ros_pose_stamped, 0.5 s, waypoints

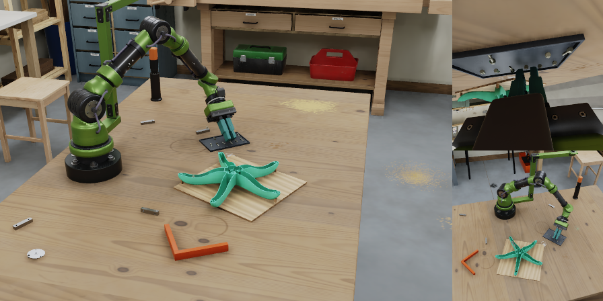R 359 292 26, 49 -51 -71, 71 70 -1, 10. Camera 788 -1380 809, -23 87 -44, 97 25 -1
pose: {position: {x: 0.3593, y: 0.2920, z: 0.0257}, orientation: {x: 0.356, y: 0.852, z: -0.150, w: 0.352}}
gripper: {position: 0.0102}

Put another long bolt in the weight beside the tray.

pose: {position: {x: 0.3594, y: 0.2921, z: 0.0204}, orientation: {x: 0.356, y: 0.853, z: -0.150, w: 0.352}}
gripper: {position: 0.0001}
